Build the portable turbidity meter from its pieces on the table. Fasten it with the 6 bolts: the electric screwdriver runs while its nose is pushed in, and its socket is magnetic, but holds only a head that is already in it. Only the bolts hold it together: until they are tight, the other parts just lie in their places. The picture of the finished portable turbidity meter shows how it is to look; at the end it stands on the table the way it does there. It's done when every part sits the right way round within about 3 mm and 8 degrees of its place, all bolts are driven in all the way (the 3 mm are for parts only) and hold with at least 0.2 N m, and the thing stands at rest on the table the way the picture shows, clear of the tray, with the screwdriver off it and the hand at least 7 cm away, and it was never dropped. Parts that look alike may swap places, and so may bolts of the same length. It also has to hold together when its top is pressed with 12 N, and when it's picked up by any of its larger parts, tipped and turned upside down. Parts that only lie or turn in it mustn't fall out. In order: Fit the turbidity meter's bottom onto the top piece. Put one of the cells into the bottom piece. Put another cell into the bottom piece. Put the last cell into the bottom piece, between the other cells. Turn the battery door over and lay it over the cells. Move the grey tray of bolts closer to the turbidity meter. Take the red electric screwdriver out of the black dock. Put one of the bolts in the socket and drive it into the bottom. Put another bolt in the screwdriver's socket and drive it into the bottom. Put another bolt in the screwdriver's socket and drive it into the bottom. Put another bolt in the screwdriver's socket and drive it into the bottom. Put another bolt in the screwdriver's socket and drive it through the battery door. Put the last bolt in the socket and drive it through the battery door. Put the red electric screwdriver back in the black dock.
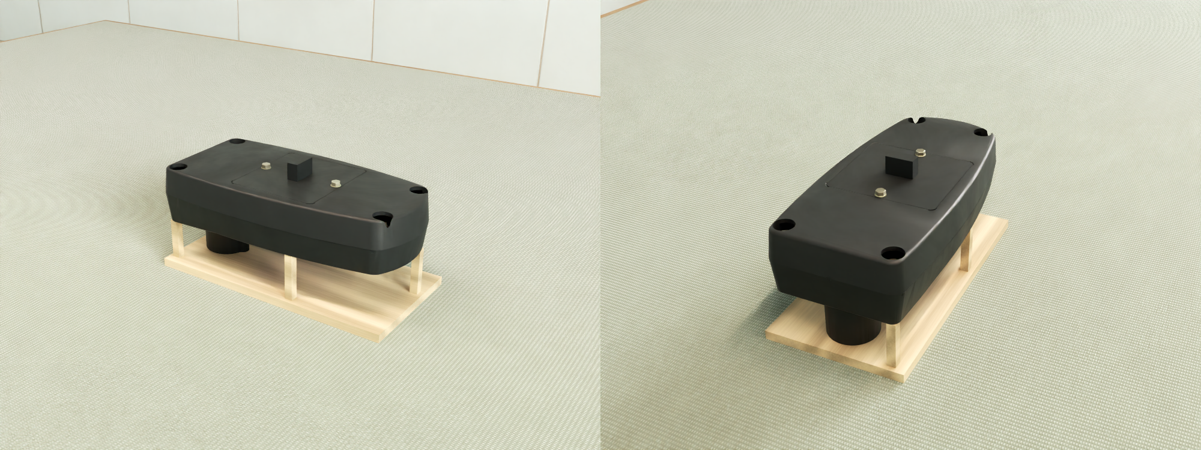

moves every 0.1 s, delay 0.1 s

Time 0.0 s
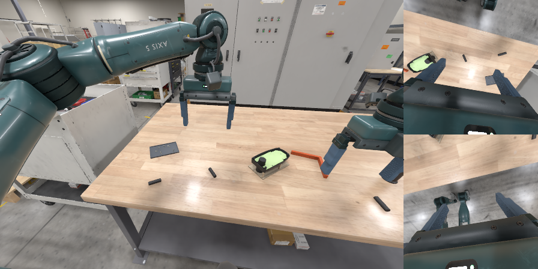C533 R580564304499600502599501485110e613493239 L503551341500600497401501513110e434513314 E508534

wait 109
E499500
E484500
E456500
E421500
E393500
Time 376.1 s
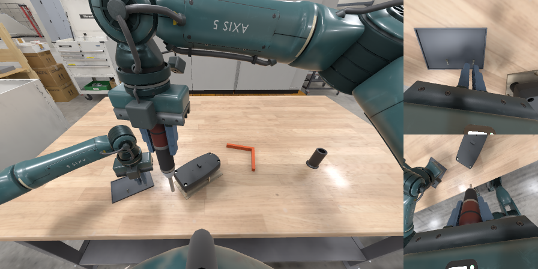C539 R477555304500600503598501482034e552509305 L442621331499600504595500530008e384567282 E500539

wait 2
L500499500500500500500
hold
L500500500
hold
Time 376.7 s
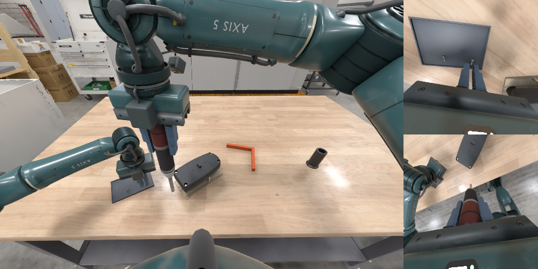C539 R477555304500600503598501482034e553509305 L443622330499600503593500536008e386568283 E500539

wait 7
L500501501500500500507
L499502502
L499503504
L499503505
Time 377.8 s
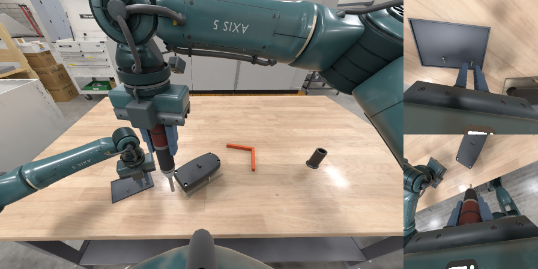C539 R477555304500600503598501482034e553509305 L443623331499600503593500536015e386568283 E500539

L500503504500500501500
L500503504
L499504503
L499505502
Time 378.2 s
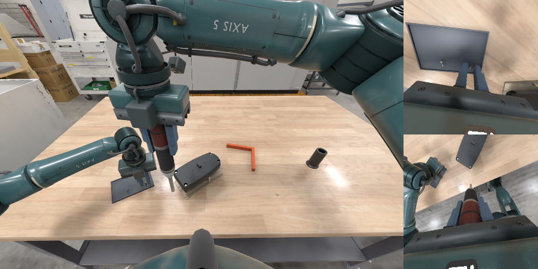C539 R477555304500600503598501482034e553509305 L443624333498600502593501536015e387569284 E500539

L499505501
L500505500
L500506500
hold
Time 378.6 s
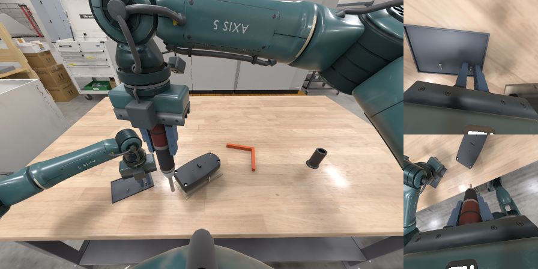C539 R477555304500600503598501482034e553509305 L442626333498600503593501536015e387569284 E500539

L500500500
hold
hold
hold
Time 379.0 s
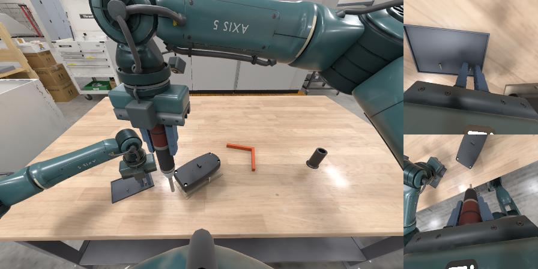C539 R477555304500600503598501482034e553509305 L442626333498600502593501536015e387570284 E500539

hold
hold
L500500500500500500494
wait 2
L500500500500500500497
hold
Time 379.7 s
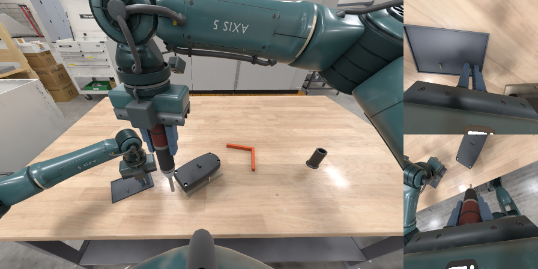C539 R477555304500600503598501482034e553509305 L442626333498600503593501536009e387570284 E500539

hold
hold
L500500499500500500497
hold
hold
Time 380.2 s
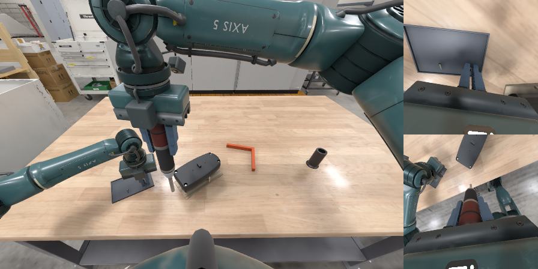C539 R477555304500600503598501482034e553509305 L443626333498600502593501536006e387570284 E500539

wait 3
L500499501
L499498502
L499498504
L498499505
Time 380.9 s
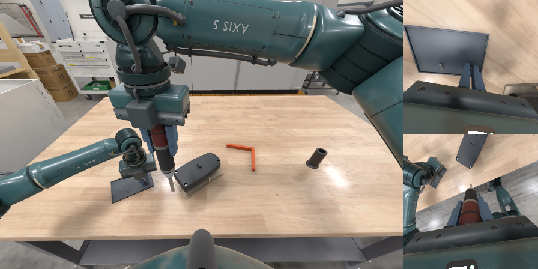C539 R477555304500600503598501482034e553509305 L442626334498600502593501536006e387569284 E500539

L499500504
L499502503501500500507
hold
L500501500500500500500
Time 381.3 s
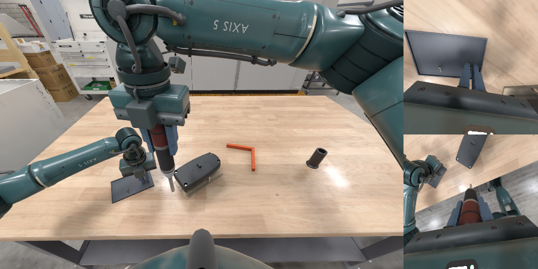C539 R477555304500600503598501482034e553509305 L442626335498600503593501536011e388569285 E500539

hold
hold
L500497500
L500494500500500500496
L501492497
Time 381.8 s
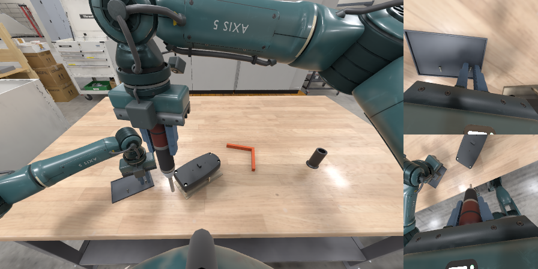C539 R477555304500600503598501482034e553509305 L442625335498600503593501536012e388569285 E500539

L502491493
L503492491
L503495492
L502498495
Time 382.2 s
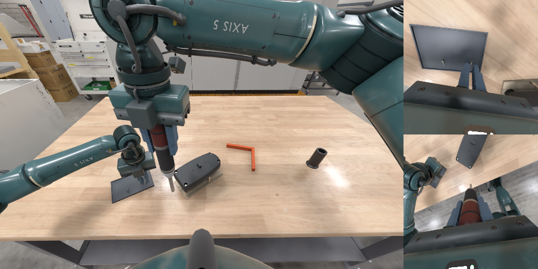C539 R477555304500600503598501482034e553509305 L443622333498600503593500536008e387568284 E500539

hold
hold
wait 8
L500502501500501500500
L499504501500502500500
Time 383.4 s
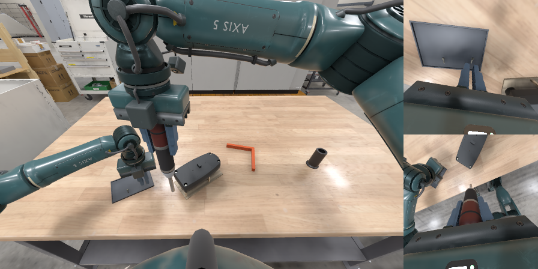C539 R477555304500600503598501482034e553509305 L443622332498600503593501536008e387568284 E500539

L499505501500503500500
L499506501
L500506501500502500500
L500505501
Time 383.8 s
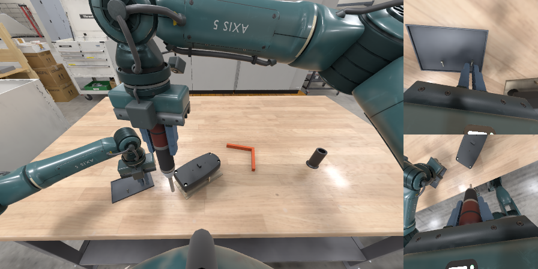C539 R477555304500600503598501482034e553509305 L443624332498600503594501533008e387569284 E500539

L500505500
L500506500
L500505500
L500500500
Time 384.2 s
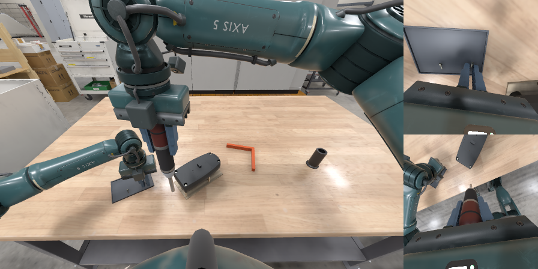C539 R477555304500600503598501482034e553509305 L443626333498600503595501532008e387570284 E500539

hold
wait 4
L500500500500500500492
hold
hold
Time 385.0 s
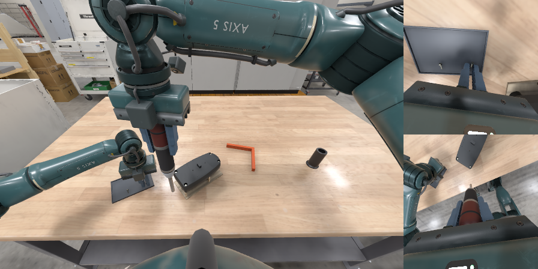C539 R477555304500600503598501482034e553509305 L443626333498600503595501532008e387570284 E500539

hold
hold
hold
hold
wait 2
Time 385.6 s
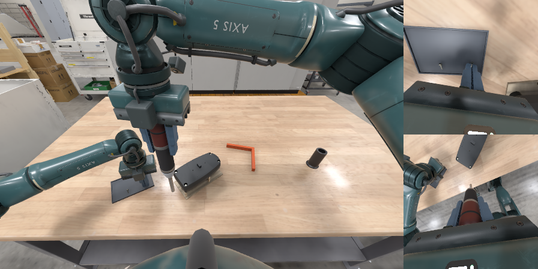C539 R477555304500600503598501482034e553509305 L443626333498600503595501532002e387570284 E500539

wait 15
L500499500500501500509
L499494500501501500500
L496489502504504500500
L489486507510513501500
L483485511516521502500
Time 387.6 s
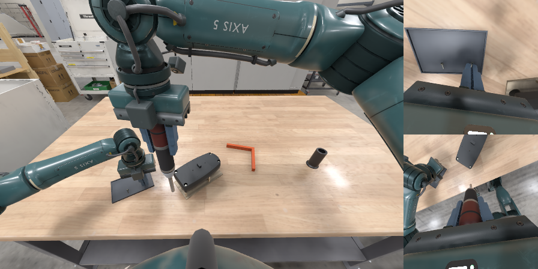C539 R477555304500600503598501482034e553509305 L442624333498600506596500529002e386568283 E500539

L480483513521526501500
L481481512524529500500
L483480510525530497500
L487481507524530494500
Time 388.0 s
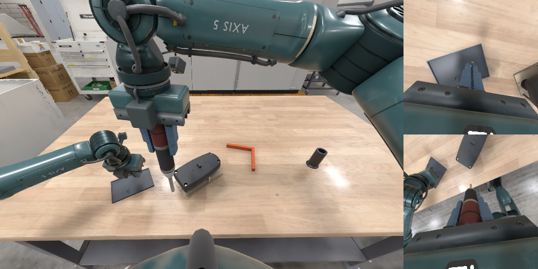C539 R477555304500600503598501482034e553509305 L434616339505594534600498492003e376562273 E500539

L491481504523530491500
L495482501521528490500
L498485499517523490500
L500488497512518491500
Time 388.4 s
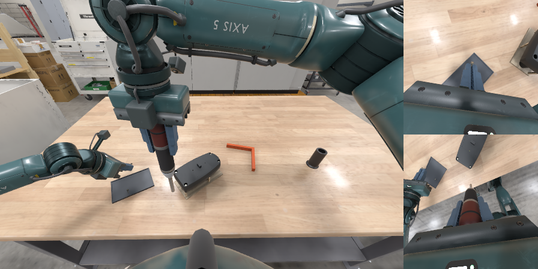C539 R477555304500600503598501482034e553509305 L430608341535576555586497449003e366553254 E500539

L501489496510516492500
L502490495510516492500
L505491493509516491500
L507492492508516490500
